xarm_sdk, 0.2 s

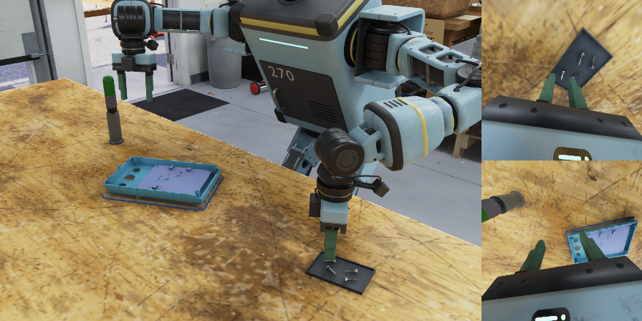R 470 -278 185, 8 5 -100, -51 86 0, 67. L 500 413 37, 0 0 -100, 82 58 0, 25. Base. Camera 1156 832 597, -63 -64 -44, -71 71 -1
right.set_servo_cartesian([469.9, -278.4, 185.1, 179.8, 5.5, -149.3])
right.set_gripper_position(515)
left.set_servo_cartesian([499.7, 413.0, 36.7, -179.9, 0.1, 125.2])
left.set_gripper_position(196)
base.move(0.0, 0.0, 0.0)

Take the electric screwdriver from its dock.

right.set_servo_cartesian([468.2, -326.8, 208.1, 180.3, 3.6, -149.7])
right.set_gripper_position(593)
left.set_servo_cartesian([499.2, 412.9, 35.6, -179.9, 0.1, 125.2])
